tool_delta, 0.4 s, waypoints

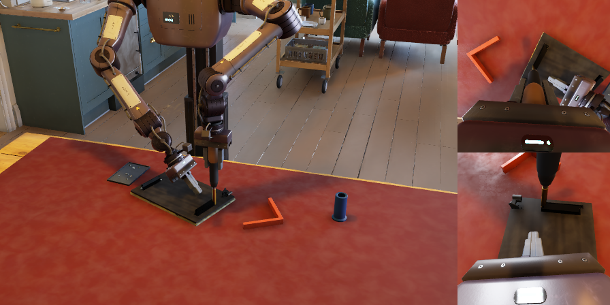R -113 976 1597, 58 76 -30, -46 0 -89, 0. L -54 840 1534, 0 100 0, -96 0 30, 34. Base. Camera 1007, 0 46 89, 100 1 0

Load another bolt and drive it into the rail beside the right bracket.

R496500503500499500501 L500499486501500500466 B500500500
